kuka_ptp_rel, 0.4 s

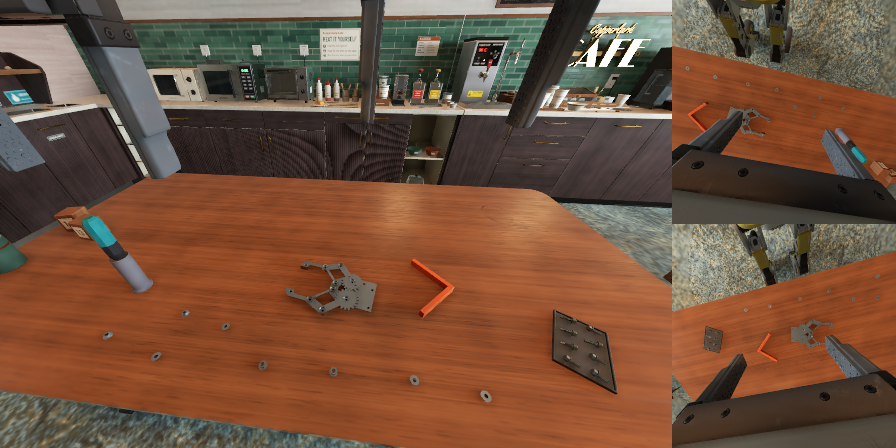R joints 128 24 -77 90 -51 115 -96, 332 -78 1238, -1 0 -100, 8 100 0, 110. L joints -10 138 53 110 -33 98 -133, 284 192 1213, 0 0 -100, 8 100 0, 110. Torso joints 382. Base. Head 2 37. Camera 128 3 1270, 80 2 -60, 3 -100 0

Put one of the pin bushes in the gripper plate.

R: PTP_REL {A1 -0.59, A2 -2.73, A3 0.37, A4 -2.15, A5 -0.90, A6 -0.10, A7 -2.22}
L: PTP_REL {A1 2.11, A2 -2.20, A3 -1.18, A4 1.34, A5 0.00, A6 1.30, A7 2.20}
SET_base({forward 11.5, left -0.1, turn_left -3.76})
